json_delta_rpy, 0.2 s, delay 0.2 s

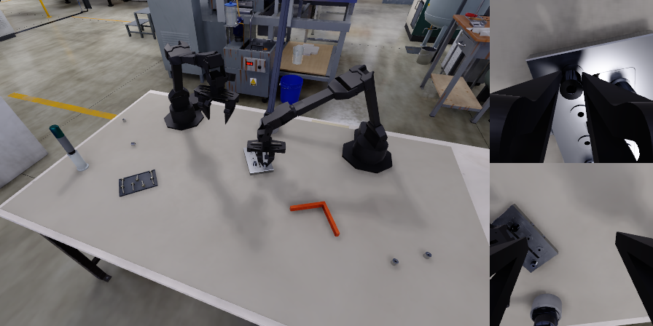R 337 -111 258, 1 -4 -100, -5 -100 4, 66. L 290 62 40, -1 0 -100, 26 -97 0, 15. Camera 967 231 738, -66 -25 -71, -34 94 -2

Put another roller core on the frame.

{"left": {"grip": 0.16}}
